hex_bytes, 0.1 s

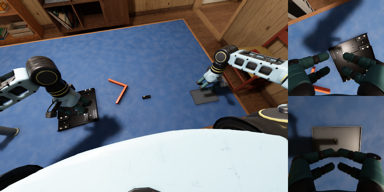R 364 568 328, 4 98 -20, -98 0 -20, 5, tips 19 -11 109, 19 11 109, -19 11 109, -19 -11 109. L -288 467 155, -3 98 -21, -99 -1 11, 26, tips 19 21 109, 19 -21 109, -19 -21 109, -19 21 109. Base. Camera 1369, 0 90 44, 100 0 0

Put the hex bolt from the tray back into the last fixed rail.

81B7F680E800800800F21800800800800800800800800800800800800800800800800800800C40800800800800800800800800800800800800800800800
